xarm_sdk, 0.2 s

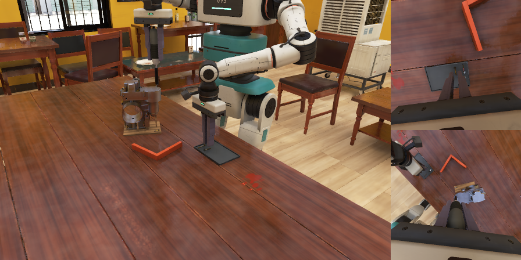R 481 -43 303, 0 1 -100, 50 -86 0, 30. L 475 216 38, -3 0 -100, -21 -98 0, 13. Base. Camera 1214 818 553, -67 -60 -44, -67 74 1
right.set_servo_cartesian([481.2, -43.4, 302.9, -179.8, -0.5, 30.2])
right.set_gripper_position(201)
left.set_servo_cartesian([474.6, 216.3, 38.2, 179.8, 2.0, -12.3])
left.set_gripper_position(85)
base.move(0.0, 0.0, 0.0)

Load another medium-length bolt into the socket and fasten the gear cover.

right.set_servo_cartesian([479.6, -43.5, 299.1, -179.8, -0.4, 30.2])
right.set_gripper_position(0)
left.set_servo_cartesian([473.8, 217.3, 29.2, 179.8, 2.0, -12.3])
base.move(0.0, -0.1, 0.0)
